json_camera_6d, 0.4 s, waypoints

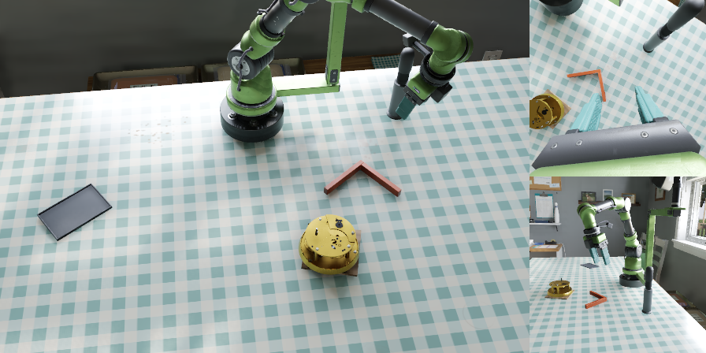R 329 -162 1420, -14 40 91, 72 -58 37, 60. Camera 1974, 0 -65 -76
{"arm": {"position": [0.329, -0.162, 1.420], "rotation": [-0.676, -0.708, 0.206, 0.724, -0.584, 0.367], "gripper": 0.060}}

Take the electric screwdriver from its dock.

{"arm": {"position": [0.337, -0.199, 1.442], "rotation": [-0.921, -0.377, 0.094, 0.386, -0.858, 0.339], "gripper": 0.060}}
